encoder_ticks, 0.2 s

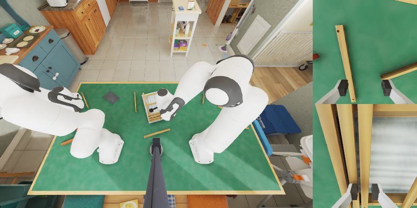R joints 43 13 6 154 -11 15 -47, 316 -50 822, 1 -3 -100, 96 28 0, 24. L joints -87 18 30 149 -49 17 -91, 333 684 823, -2 10 -100, 99 16 0, 60. Head 0 60. Camera -93 0 1656, 50 0 -87, 0 -100 0
2539,2191,2115,3797,1925,2222,1513,24,1059,2250,2388,3746,1487,2236,1007,60,2047,2731

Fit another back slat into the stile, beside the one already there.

2529,2160,2129,3803,1943,2247,1500,24,1027,2259,2387,3766,1509,2220,979,32,2047,2732
